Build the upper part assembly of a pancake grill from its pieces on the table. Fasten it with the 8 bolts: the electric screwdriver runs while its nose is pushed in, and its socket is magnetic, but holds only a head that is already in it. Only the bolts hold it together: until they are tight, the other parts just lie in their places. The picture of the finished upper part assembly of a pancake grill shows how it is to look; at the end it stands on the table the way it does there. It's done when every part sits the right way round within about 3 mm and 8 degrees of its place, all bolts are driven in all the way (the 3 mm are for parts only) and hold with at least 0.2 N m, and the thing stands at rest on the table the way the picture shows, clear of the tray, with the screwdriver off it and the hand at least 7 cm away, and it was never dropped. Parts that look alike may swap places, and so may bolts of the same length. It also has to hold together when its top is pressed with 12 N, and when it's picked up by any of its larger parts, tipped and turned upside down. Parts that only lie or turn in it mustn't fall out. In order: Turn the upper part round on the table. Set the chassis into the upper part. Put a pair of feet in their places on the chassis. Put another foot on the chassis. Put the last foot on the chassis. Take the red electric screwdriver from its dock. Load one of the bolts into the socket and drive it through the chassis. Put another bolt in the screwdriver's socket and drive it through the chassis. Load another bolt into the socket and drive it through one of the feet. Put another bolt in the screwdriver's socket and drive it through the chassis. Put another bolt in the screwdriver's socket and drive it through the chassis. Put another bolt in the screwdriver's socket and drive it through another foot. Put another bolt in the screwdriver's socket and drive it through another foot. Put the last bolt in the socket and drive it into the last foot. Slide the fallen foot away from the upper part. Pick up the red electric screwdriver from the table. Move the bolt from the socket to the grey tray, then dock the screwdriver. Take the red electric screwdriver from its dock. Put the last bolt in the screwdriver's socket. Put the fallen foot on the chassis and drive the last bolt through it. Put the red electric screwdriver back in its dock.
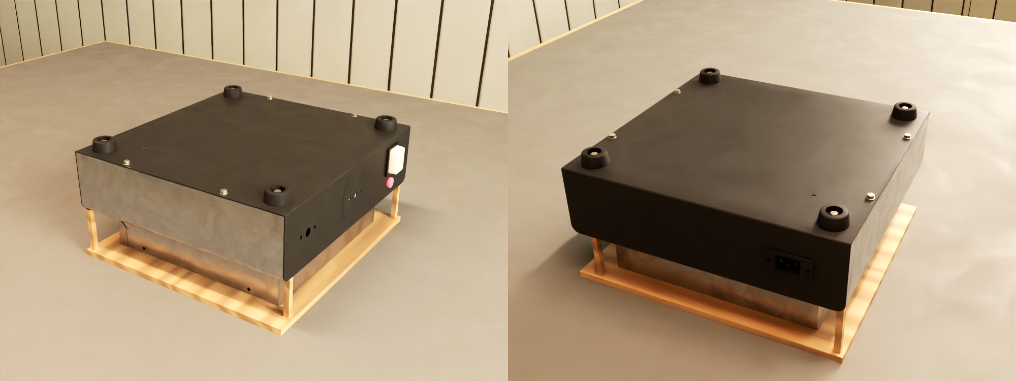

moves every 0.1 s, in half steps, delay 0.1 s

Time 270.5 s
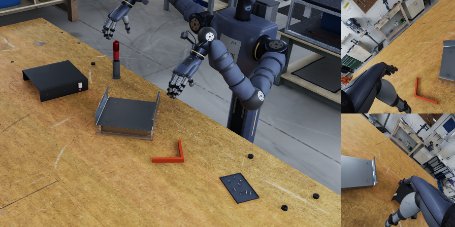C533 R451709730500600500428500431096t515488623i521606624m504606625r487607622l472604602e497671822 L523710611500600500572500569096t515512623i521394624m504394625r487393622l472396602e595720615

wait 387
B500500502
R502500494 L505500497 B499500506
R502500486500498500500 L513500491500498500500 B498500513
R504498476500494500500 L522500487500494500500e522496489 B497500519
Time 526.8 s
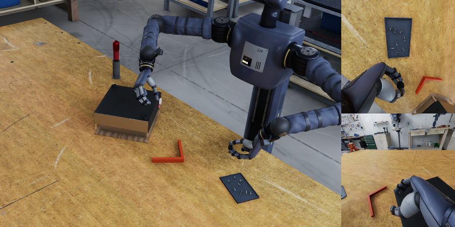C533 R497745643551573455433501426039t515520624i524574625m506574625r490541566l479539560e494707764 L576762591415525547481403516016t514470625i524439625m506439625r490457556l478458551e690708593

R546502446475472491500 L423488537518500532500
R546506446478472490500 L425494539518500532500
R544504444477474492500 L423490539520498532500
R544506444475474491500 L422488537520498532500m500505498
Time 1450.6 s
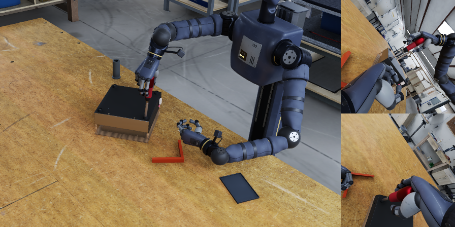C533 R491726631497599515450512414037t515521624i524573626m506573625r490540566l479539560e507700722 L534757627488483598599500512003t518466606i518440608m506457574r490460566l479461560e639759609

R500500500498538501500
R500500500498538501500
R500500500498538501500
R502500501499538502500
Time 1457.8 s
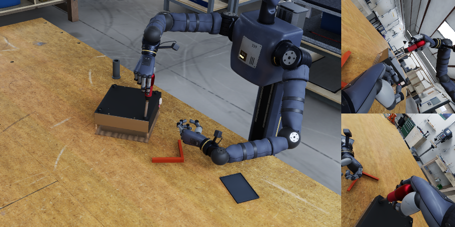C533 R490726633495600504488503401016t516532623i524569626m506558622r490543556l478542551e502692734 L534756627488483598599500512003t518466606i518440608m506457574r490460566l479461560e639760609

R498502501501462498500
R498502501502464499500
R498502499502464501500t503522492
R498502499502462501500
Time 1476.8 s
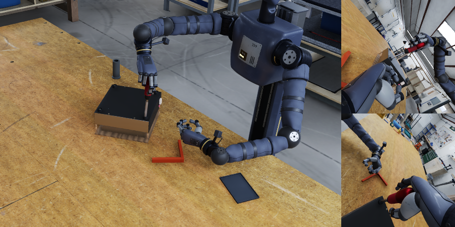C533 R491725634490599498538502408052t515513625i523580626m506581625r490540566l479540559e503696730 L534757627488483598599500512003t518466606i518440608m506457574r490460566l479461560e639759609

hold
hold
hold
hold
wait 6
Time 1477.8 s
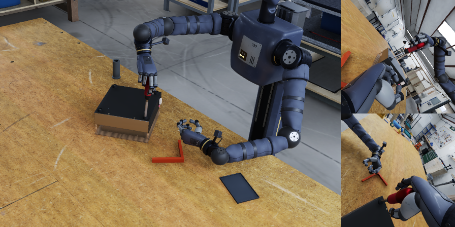C533 R491725634490599498538502408052t515513625i523580626m506581625r490540566l479540559e503696730 L534757627488483598599500512003t518466606i518440608m506457574r490460566l479461560e639759609

hold
hold
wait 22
R499500502500502500500
R499500502500508500500
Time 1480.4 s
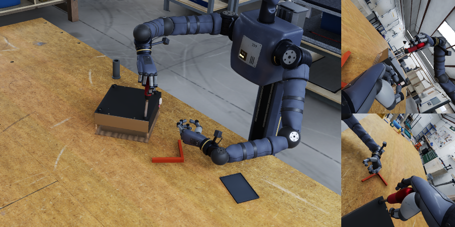C533 R491725634490599498538502408052t515513625i523580626m506581625r490540566l479540559e503696730 L534757627488483598599500512003t518466606i518440608m506457574r490460566l479461560e639759609

R499500502498514499500
R500500500497522497500
R501500502497528497500
R501500502497534497500
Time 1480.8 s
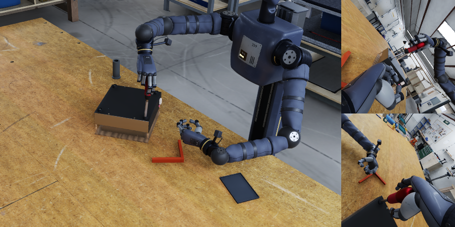C533 R490725634491600498526500403052t515513625i523580626m506581625r490540566l479540559e503696732 L534757627488483598599500512003t518466606i518440608m506457574r490460566l479461560e639759609

R501498502497536495500
R501498502497536495500e495486517
R499500502499536498500
R499500502499536498500
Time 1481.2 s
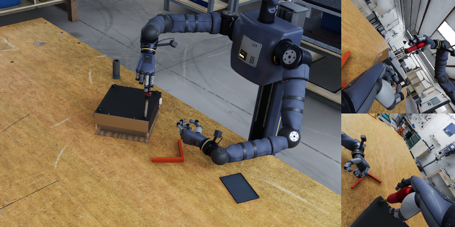C533 R491725635493600498500498400052t515513625i523580626m506581625r490540566l479540559e502695737 L534757627488483598599500512003t518466606i518440608m506457574r490460566l479461560e639759609

R500500500497536495500
R500500500497536495500
R501500502499538498500
R501500502499538498500
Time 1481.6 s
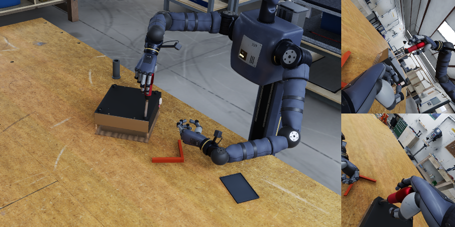C533 R491725635495600498473496404052t515513625i523580626m506581625r490540566l479540559e501693738 L534757627488483598599500512003t518466606i518440608m506457574r490460566l479461560e639759609

R502500501499536496500
R502500501497536495500e502486494
R500500500497536497500 Le500502500
R499500502499536498500
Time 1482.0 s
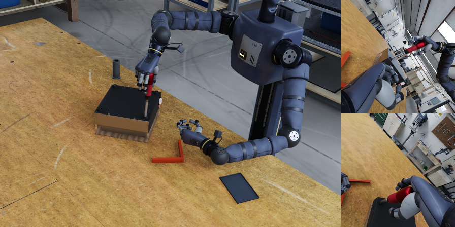C533 R491725635497600497447496415052t515513625i523580626m506581625r490540566l479540559e501691738 L534757627488483598599500512003t518466606i518440608m506457574r490460566l479461560e639759609

R502500501499536496500
R502498501499536496500
R502500501499536496500e507486483
R500500500499536498500
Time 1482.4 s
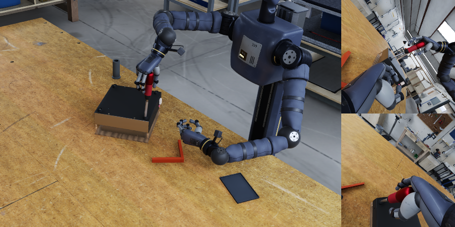C533 R491725635499600496427497432052t515513625i523580626m506581625r490540566l479540559e502690735 L534757627488483598599500512003t518466606i518440608m506457574r490460566l479461560e639759609

R502498501497536497500
R502498501497536495500
R502500501499538496500
R502500499499536496500
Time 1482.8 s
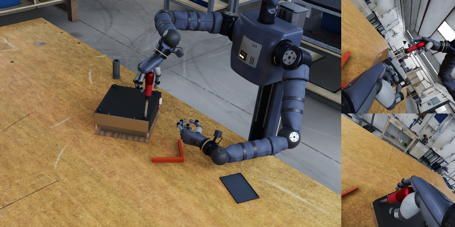C533 R491725635501600494411498455052t515513625i523580626m506581625r490540566l479540559e504688731 L534757627488483598599500512003t518466606i518440608m506457574r490460566l479461560e639760609

R501500498499536498500
R502500501499536498500
R502500501499536496500e512490472
R502500501499536496500
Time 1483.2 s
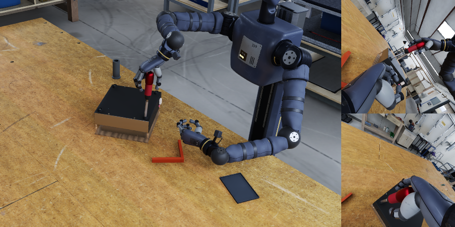C533 R492725635502600492402500480052t515513625i523580626m506581625r490540566l479540559e506687725 L534757627488483598599500512003t518466606i518440608m506457574r490460566l479461560e639760609

R502500501499536496500
R502502501499536496500
R502500501499536498500
R502500501499536498500
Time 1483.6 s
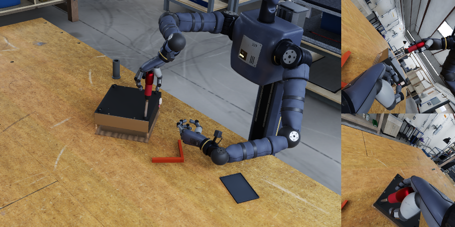C533 R492725635502600491400503508052t515513625i523580626m506581625r490540566l479540559e509686719 L534757627488483598599500512003t518466606i518440608m506457574r490460566l479461560e639759609

R500500500499534498500
R501500498499530498500
R500500500499522498500e511492484
R500500500499514498500
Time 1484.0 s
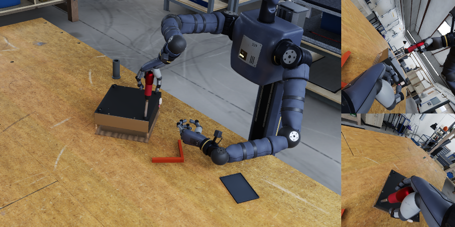C533 R492725635502599489405505531052t515513625i523580626m506581625r490540566l479540559e512687713 L534757627488483598599500512003t518466606i518440608m506457574r490460566l479461560e639759609

R500498500500508500500
R502500501
R500500500500500500500
R500500500
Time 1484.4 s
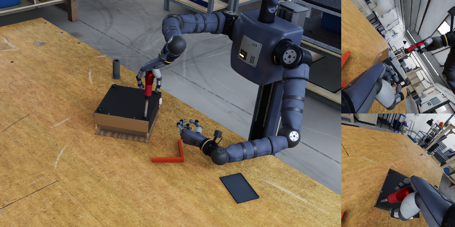C533 R492725635502599488407506536052t515513625i523580626m506581625r490540566l479540559e513685712 L534757627488483598599500512003t518466606i518440608m506457574r490460566l479461560e639759609

hold
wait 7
R500502500
R498504499
R496506499e502496501
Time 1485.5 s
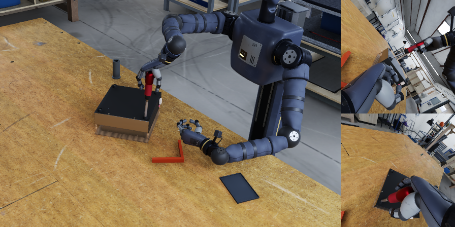C533 R492725635502599488407506535052t515513625i523580626m506581625r490540566l479540559e513686712 L534757627488483598599500512003t518466606i518440608m506457574r490460566l479461560e639759609

R496506499
R496506499
R499504498
R498504499
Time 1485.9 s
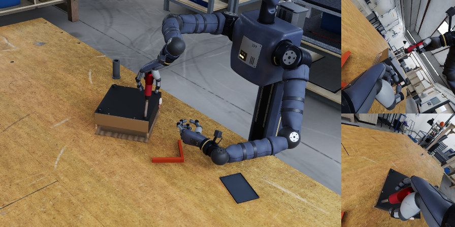C533 R491726634502599488407506535052t515513625i523580626m506581625r490540566l479540559e513685712 L534757627488483598599500512003t518466606i518440608m506457574r490460566l479461560e639760609

R498502499
hold
hold
Rt500505500i500495500m500495500
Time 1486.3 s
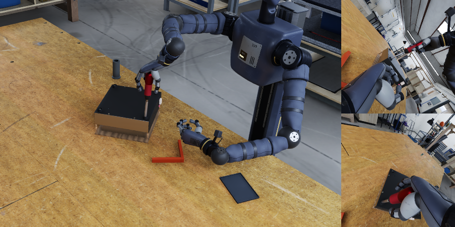C533 R491727634502599488407506535052t515513625i523580626m506581625r490540566l479540559e513686712 L534757627488483598599500512003t518466606i518440608m506457574r490460566l479461560e639760609

hold
Rt500505500i500495500m500495500
Rt500499500i500495500m500495500
Rt500503499i500498499m500499499
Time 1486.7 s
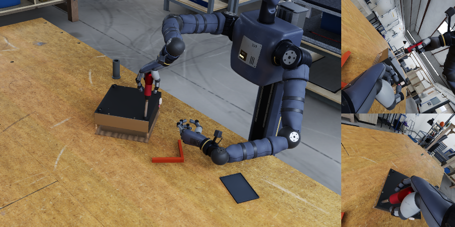C533 R491727634502599488407506535042t515518625i523575626m506575625r490540566l479540559e513686712 L534757627488483598599500512003t518466606i518440608m506457574r490460566l479461560e639760609

Rt500510498i500495499m500496499r500500498l500500499
Rt501519496i499493498m500494498r500500497l500500497
Rt502520495i499491498m500492497r500500497
Rt501513497i499494499m500495498r500500497l501500497
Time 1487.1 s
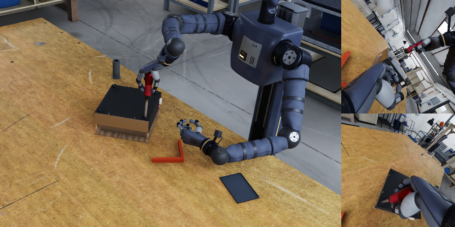C533 R491727634502599488407506535026t515528623i523568624m506569624r490540564l479540557e513686712 L534757627488483598599500512003t518466606i518440608m506457574r490460566l479461560e639760609

Rt499493502i501504501m500504502r500500502l500500502
Rt499491502m500505503r500500502l500500502
Rt499491502i501505501l500500503
Rt500494501i500502501m500501501r500500502
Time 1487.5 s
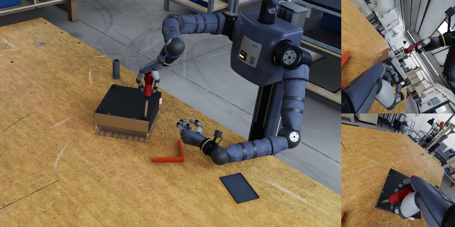C533 R491727634502599488407506535034t515522624i524571625m506572625r490540564l479539558e513686712 L534757627488483598599500512003t518466606i518440608m506457574r490460566l479461560e639760609

Ri500500501
Rt500502500i500494500m500494500
Ri500493500
Ri500493499m500494499
